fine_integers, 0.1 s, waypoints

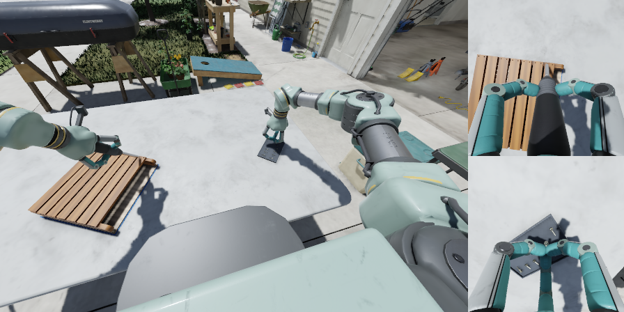R 596 -358 791, 0 0 -100, -29 -96 0, 0, tips 0 -8 132, 7 4 132, -7 4 132. L 550 300 952, 47 -16 -87, 12 -96 24, 27, tips 0 24 132, 17 -9 133, -19 -10 133. Base. Head -15 50. Camera 101 -19 1352, 61 -16 -77, -26 -97 0
59571,-35844,79104,-31063,4681,60,0,0,-762,13248,651,426,13250,-707,361,13222,55037,29996,95215,28344,2563,6930,2712,0,2403,13203,1725,-885,13258,-1878,-996,13270,0,0,0,-2615,8806

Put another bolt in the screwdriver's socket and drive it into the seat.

59565,-35851,79101,-31084,4484,2,0,0,-497,13114,57,-65,12748,-299,197,12924,55965,29741,95677,28848,2585,6160,1281,0,894,12198,313,298,12162,-189,201,11966,-11,39,5,-2596,8806
